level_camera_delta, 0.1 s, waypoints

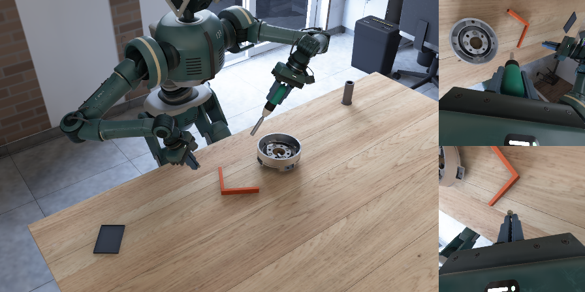R -103 1032 1229, 42 90 15, -35 31 -88, 4. L 175 851 1360, -48 87 -12, -84 -50 -22, 35. Base. Camera 1130, -1 61 79, 100 2 0

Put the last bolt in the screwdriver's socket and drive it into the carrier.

R543499531488475491496 L501500501500500499481 B500500500
